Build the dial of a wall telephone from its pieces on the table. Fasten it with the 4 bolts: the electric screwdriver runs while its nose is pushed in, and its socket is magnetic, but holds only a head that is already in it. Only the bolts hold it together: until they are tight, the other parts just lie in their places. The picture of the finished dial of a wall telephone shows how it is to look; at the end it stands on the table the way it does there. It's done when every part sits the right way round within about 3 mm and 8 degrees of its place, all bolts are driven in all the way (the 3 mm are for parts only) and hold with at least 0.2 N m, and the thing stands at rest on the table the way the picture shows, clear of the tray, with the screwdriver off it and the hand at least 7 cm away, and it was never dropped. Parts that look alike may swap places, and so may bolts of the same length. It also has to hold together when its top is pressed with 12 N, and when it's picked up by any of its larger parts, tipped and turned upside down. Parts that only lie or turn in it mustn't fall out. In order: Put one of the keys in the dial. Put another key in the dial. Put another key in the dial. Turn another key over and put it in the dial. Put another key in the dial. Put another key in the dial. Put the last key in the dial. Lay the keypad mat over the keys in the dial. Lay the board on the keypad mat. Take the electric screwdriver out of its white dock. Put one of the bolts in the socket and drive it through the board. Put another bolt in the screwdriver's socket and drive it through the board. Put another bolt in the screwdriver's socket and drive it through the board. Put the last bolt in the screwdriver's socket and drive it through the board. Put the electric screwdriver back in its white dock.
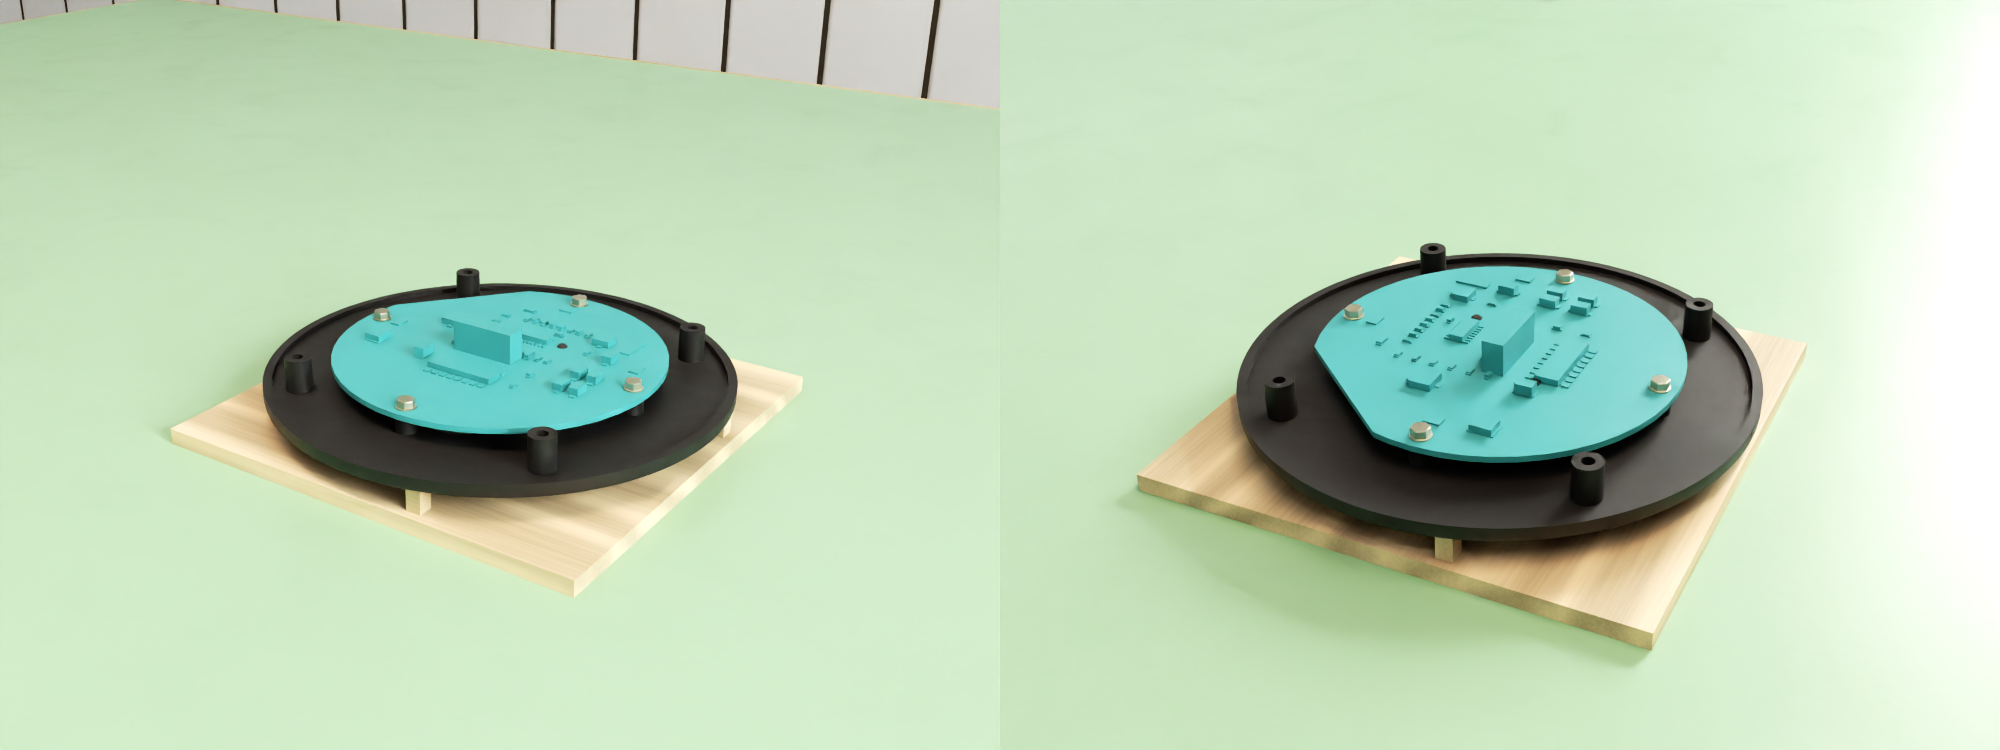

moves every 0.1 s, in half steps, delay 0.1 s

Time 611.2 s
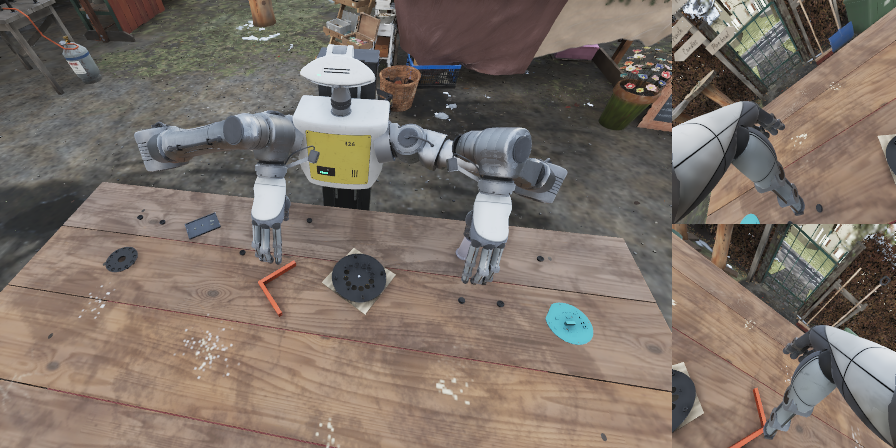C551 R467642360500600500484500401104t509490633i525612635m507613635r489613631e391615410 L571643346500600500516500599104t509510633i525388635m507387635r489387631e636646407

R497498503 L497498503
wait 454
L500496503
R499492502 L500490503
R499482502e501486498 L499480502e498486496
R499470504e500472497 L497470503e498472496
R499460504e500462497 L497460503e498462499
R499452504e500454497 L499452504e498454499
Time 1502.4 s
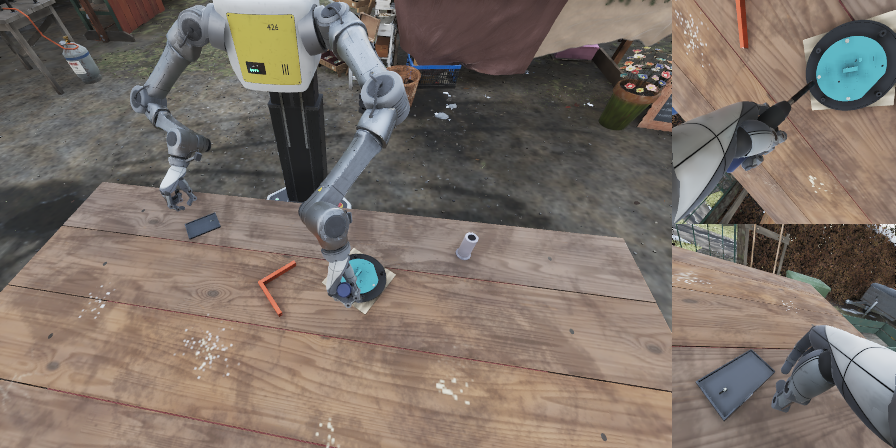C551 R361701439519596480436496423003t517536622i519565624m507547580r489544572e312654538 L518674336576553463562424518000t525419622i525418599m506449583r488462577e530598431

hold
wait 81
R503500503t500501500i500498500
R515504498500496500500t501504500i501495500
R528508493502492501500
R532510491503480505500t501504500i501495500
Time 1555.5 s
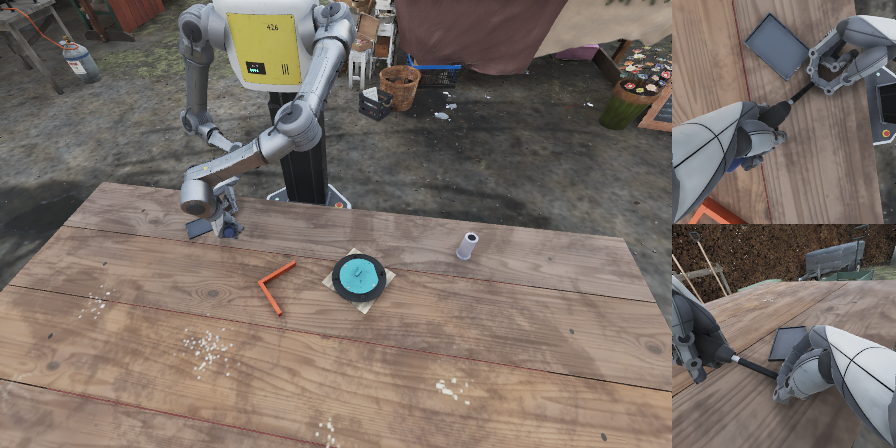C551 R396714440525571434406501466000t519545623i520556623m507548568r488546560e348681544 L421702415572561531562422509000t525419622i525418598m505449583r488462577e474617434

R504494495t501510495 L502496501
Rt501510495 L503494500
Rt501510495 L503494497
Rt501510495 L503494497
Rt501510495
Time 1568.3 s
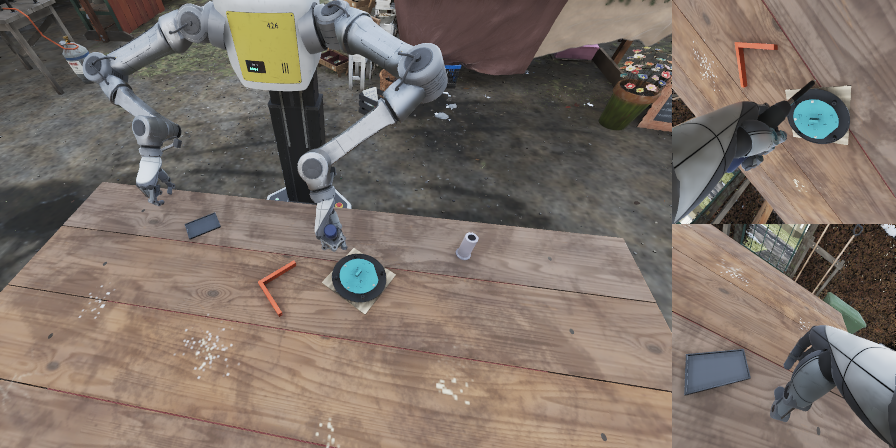C551 R348688436505600498477499403018t516527622i517575623m507547580r489543572e294620528 L511670373577549459562429532000t525419622i525418598m505449583r488462577e554587442

R482490500500492506500 L590504470
R493498502 L588518476497502500500
L567520479
L543520487
L520512496
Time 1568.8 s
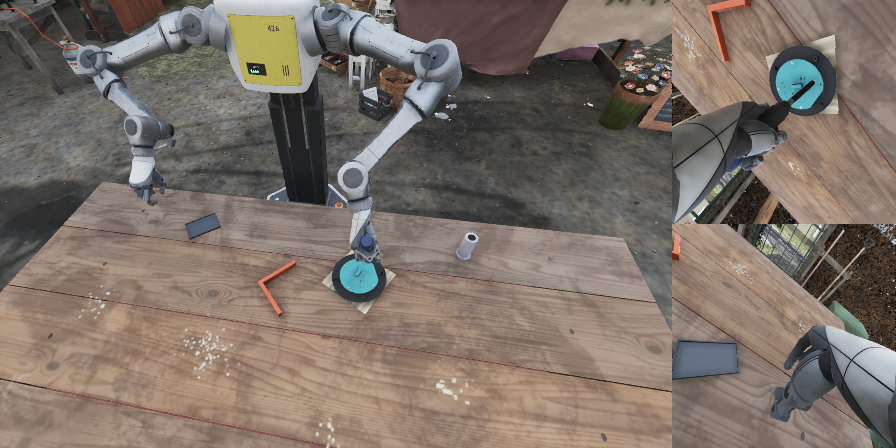C551 R344687436500600500484500401018t516527622i517575623m507547580r489543572e292616529 L532674366576545454562429534000t525419622i525418598m505449583r488462577e564588449

hold
hold
hold
hold
hold
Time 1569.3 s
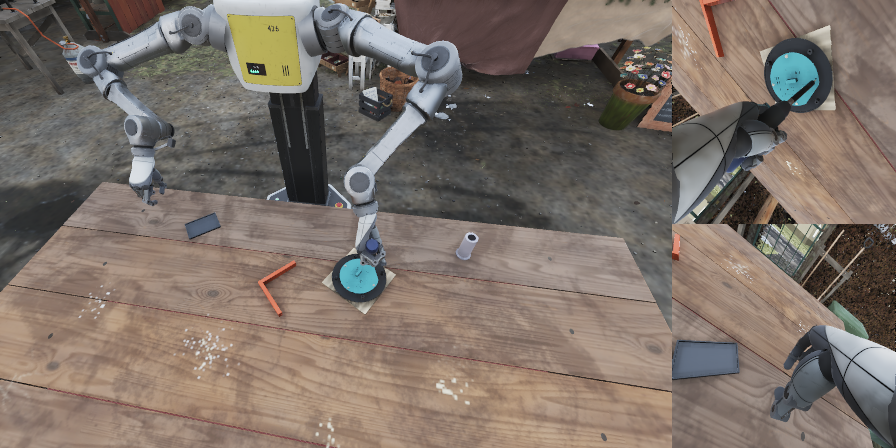C551 R344687436500600500484500401018t516527622i517575623m507547580r489543572e292616529 L536676365576545454563430534000t525419622i525418598m505449583r488462577e565589450

hold
hold
hold
hold
hold
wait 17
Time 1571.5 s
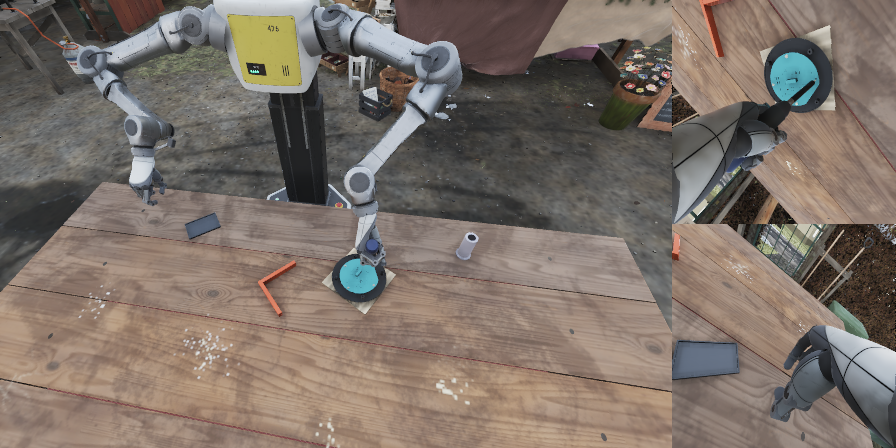C551 R344687436500600500484500401018t516527622i517575623m507547580r489543572e292616529 L536676365576545454563430534000t525419622i525418598m505449583r488462577e565589450

hold
hold
hold
hold
hold
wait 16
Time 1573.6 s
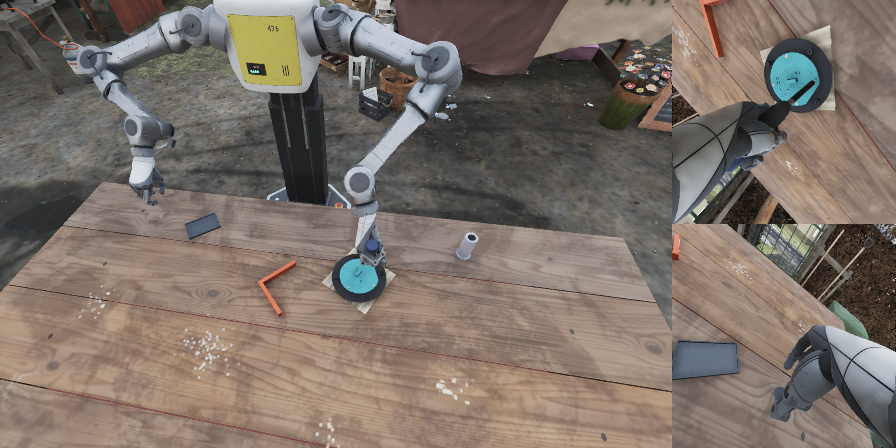C551 R344687436500600500484500401018t516527622i517575623m507547580r489543572e292616529 L536676365576545454563430534000t525419622i525418598m505449583r488462577e565589450

hold
hold
hold
hold
hold
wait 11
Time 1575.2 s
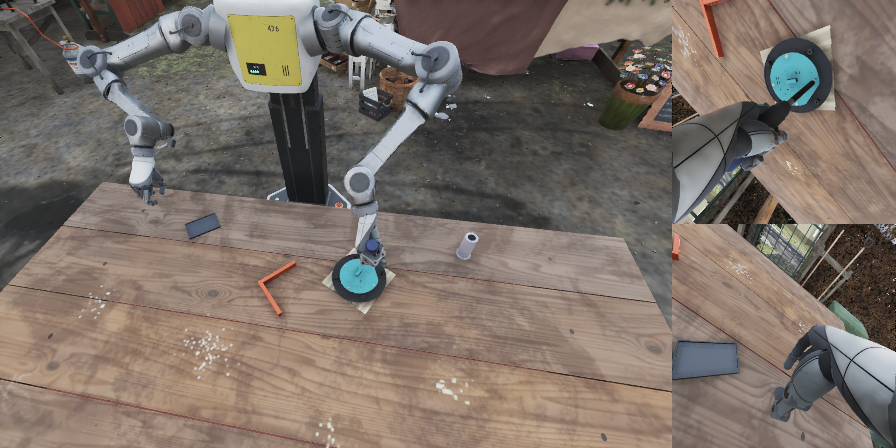C551 R344687436500600500484500401018t516527622i517575623m507547580r489543572e292616529 L536676365576545454563430534000t525419622i525418598m505449583r488462577e565589450

hold
hold
hold
hold
hold
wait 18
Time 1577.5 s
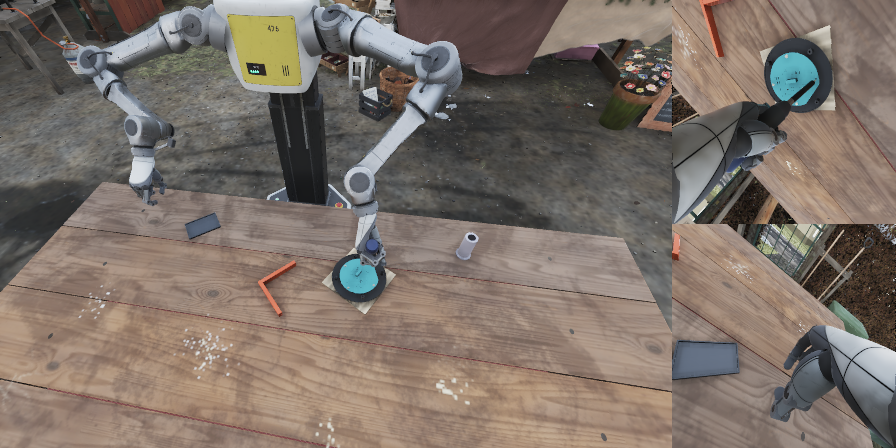C551 R344687436500600500484500401018t516527622i517575623m507547580r489543572e292616529 L536676365576545454563430534000t525419622i525418598m505449583r488462577e565589450

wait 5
L499500504
L499502504
L499504504
L500506503
L500506503
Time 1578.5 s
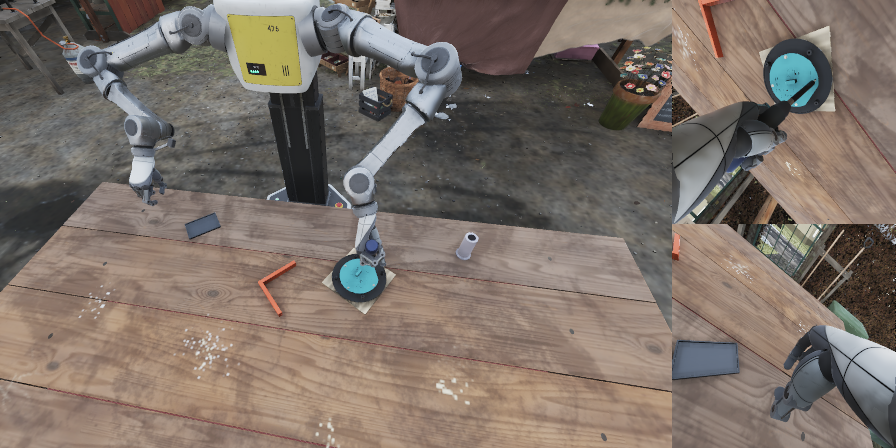C551 R344687436500600500484500401018t516527622i517575623m507547580r489543572e292616529 L536677365576545454563430534000t525419622i525418598m505449583r488462577e564590450

L500504503
L499502502
L499502502
L499502502
L500500500
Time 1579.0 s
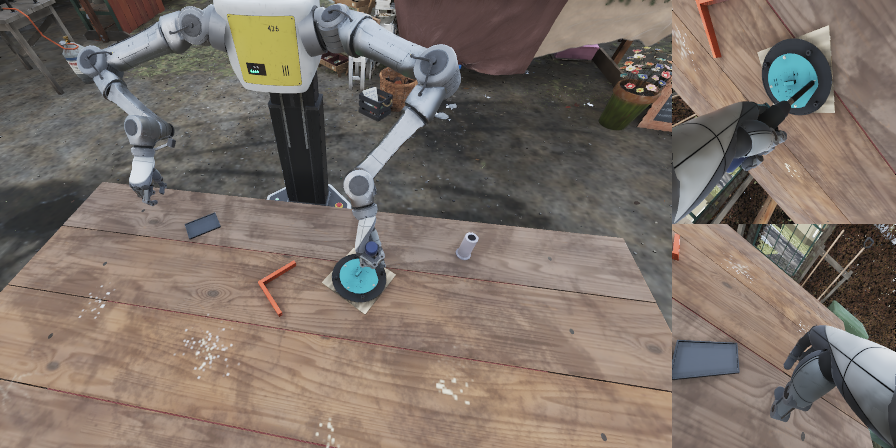C551 R344687436500600500484500401018t516527622i517575623m507547580r489543572e292616529 L536679365576545454563430534000t525419622i525418598m505449583r488462577e564591449

L500500500
L500498500
L502494510490500502500e508502507
L506490527476500503500
L508488539469500505500
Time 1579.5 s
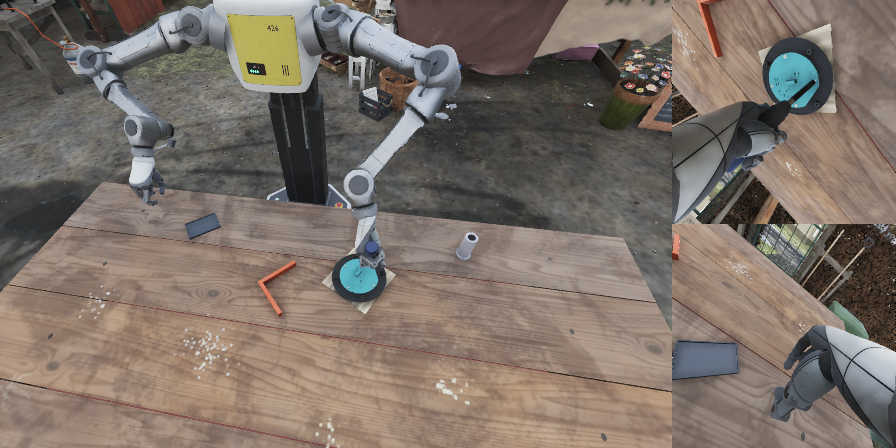C551 R344687436500600500484500401018t516527622i517575623m507547580r489543572e292616529 L536679365576544452563432537000t525419622i525418598m505449583r488462577e564591450

R502498504 L510490543468500506500
L508492542466500505500
L505494539469500505500
L502494528479500503500
L500498516
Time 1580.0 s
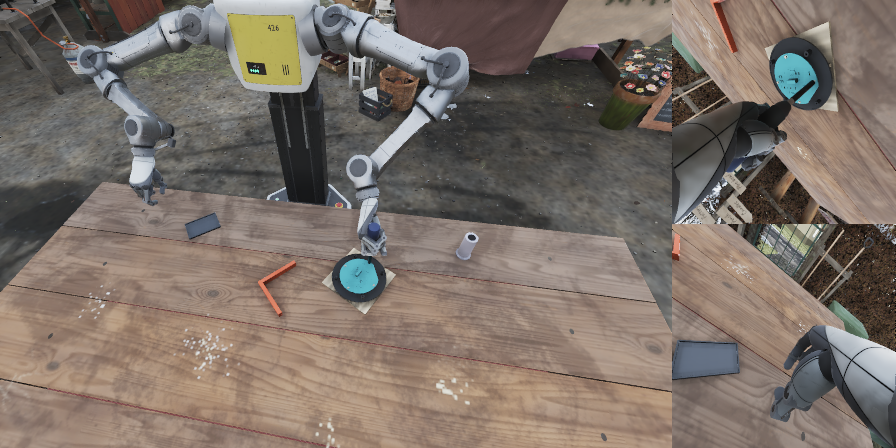C551 R344687436500600500484500401018t516527622i517575623m507547580r489543572e292616529 L538676375574533441566448554000t525419622i525418598m505449583r488462577e574597460

L500498506497500500500
L500498503
hold
hold
hold
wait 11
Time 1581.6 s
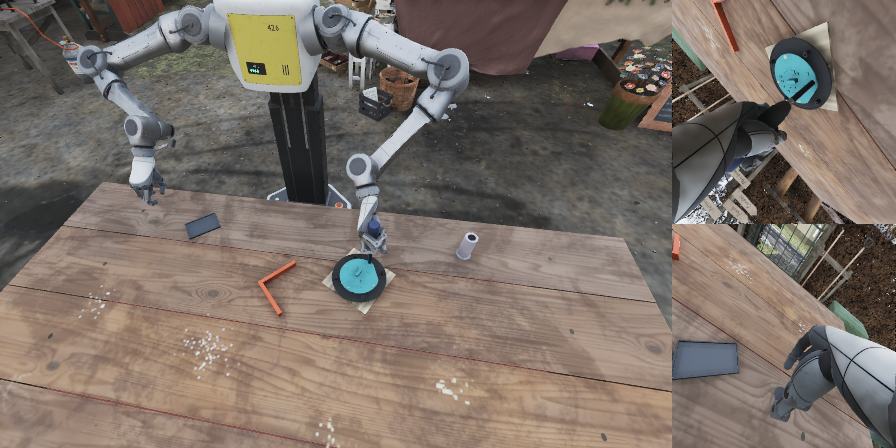C551 R344687436500600500484500401018t516527622i517575623m507547580r489543572e292616529 L538676376574531440566449555000t525419622i525418598m505449583r488462577e575598462

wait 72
L499498502
hold
L500500500
L503504500
L503506500
L503508500
L502508501
